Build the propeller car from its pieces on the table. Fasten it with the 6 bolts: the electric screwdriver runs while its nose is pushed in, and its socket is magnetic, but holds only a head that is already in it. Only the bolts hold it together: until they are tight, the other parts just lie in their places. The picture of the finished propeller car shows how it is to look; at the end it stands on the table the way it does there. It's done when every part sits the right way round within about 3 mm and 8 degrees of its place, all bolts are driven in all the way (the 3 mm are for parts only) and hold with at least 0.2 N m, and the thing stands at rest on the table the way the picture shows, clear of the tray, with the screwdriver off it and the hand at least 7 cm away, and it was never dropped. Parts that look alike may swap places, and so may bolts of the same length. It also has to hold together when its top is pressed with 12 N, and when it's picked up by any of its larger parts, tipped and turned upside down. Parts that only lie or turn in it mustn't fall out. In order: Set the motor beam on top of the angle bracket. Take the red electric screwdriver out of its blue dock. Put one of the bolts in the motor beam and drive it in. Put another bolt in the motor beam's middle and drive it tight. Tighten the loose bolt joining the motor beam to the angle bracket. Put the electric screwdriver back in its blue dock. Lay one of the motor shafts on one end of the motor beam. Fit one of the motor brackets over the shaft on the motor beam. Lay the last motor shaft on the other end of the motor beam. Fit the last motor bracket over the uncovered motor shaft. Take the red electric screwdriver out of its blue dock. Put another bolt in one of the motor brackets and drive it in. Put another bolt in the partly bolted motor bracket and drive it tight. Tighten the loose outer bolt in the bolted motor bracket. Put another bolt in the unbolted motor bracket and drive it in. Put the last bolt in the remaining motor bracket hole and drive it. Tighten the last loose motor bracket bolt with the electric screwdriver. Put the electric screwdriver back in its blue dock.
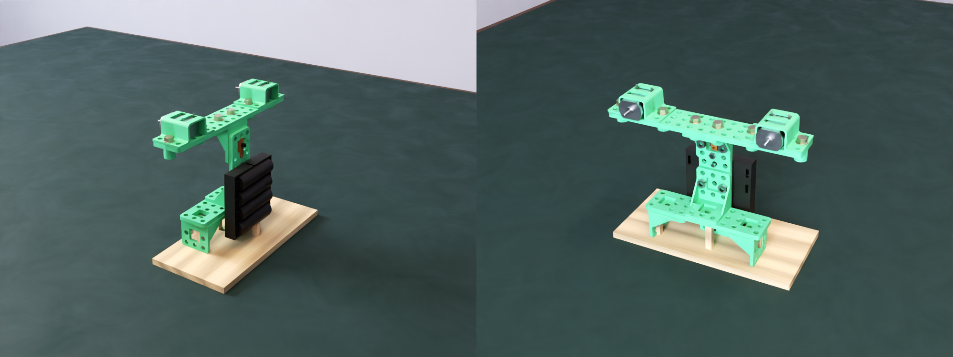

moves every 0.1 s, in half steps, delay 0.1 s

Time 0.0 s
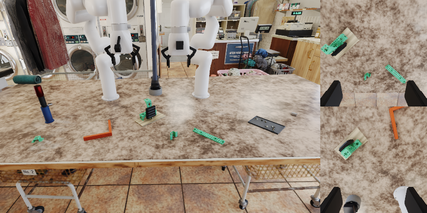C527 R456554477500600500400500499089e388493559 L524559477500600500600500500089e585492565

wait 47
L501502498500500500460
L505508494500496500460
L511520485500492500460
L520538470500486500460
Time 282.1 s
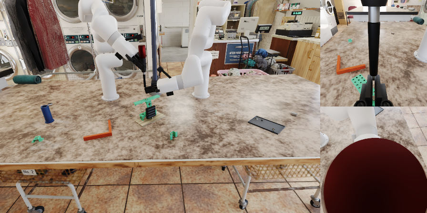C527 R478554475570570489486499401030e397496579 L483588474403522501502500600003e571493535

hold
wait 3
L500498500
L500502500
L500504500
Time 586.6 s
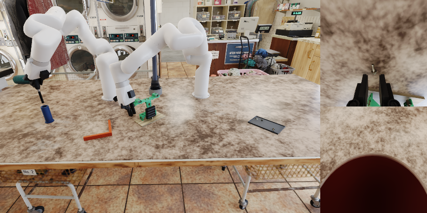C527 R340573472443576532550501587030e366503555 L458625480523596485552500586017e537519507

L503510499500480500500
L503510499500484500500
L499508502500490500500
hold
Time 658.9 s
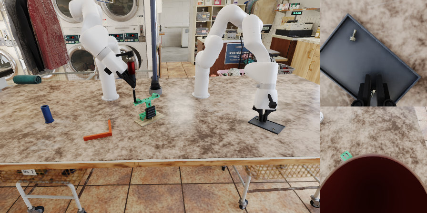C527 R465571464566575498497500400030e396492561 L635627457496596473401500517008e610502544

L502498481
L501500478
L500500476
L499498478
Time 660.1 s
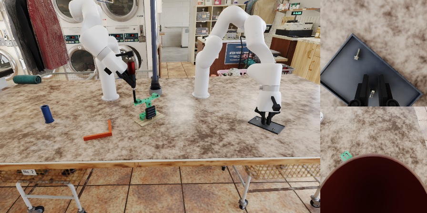C527 R465571464566575498497500400030e396492561 L635626450496596473401500517014e611504540

L501500503503502499500
L502500505508506497500
L506500511515514496500
L508502521522520495500
L510502527526522492500
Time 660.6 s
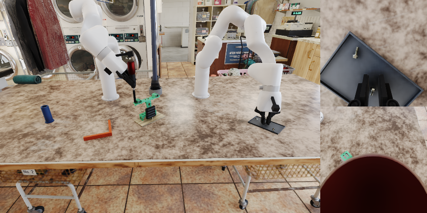C527 R465571464566575498497500400030e396492561 L636627452496598481403501524014e610503539

L505500522528524491500
L508498517523520493500
L506498511515512496500
L503500508
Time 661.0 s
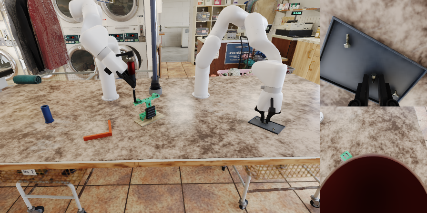C527 R465571464566575498497500400030e396492561 L638627457500600498408501538014e609503536

L499500502503502499500
hold
hold
hold
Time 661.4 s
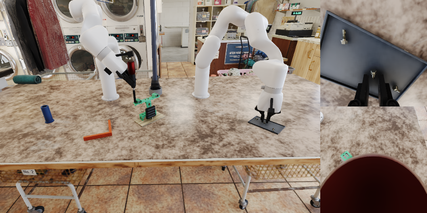C527 R465571464566575498497500400030e396492561 L638627457501600500408500540014e609503536

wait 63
L502502501500502500500
L502504501
L502506501
L500504500
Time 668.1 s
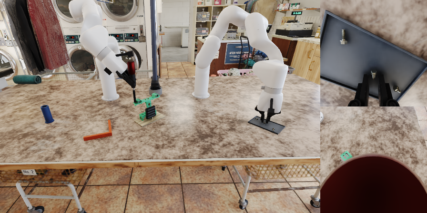C527 R465571464566575498497500400030e396492561 L638628457501600500409501540014e609503536

hold
L499502502500500500486
hold
hold
hold
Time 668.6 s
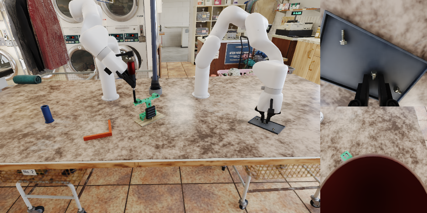C527 R465571464566575498497500400030e396492561 L638628457500600500409500541012e609503536

hold
hold
hold
L500498500
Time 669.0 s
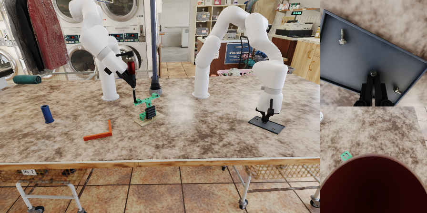C527 R465571464566575498497500400030e396492561 L638628457500600500409500541003e609503536

L500492500
L500484500
L500478500
L500478500
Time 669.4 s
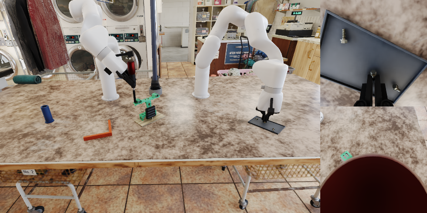C527 R465571464566575498497500400030e396492561 L638626457501600500409501540003e608502537

L501482498
L501490498
hold
hold
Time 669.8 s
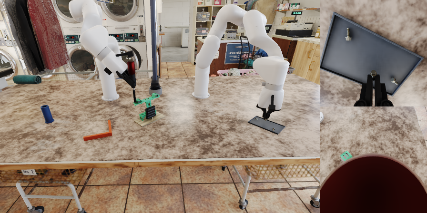C527 R465571464566575498497500400030e396492561 L638623457500600500409500540003e606501537

hold
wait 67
L495494502501502503500
L481482502502506505500
L457474502502514510500
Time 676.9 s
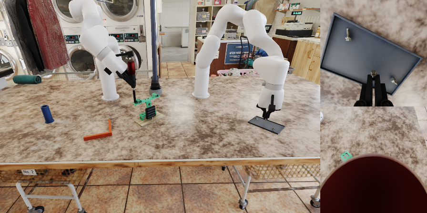C527 R465571464566575498497500400030e396492561 L637622458499600500409499541003e605501538

L422476506507524519500
L398482511509532524500e488492512
L388482510510534527500
L387480512509534528500
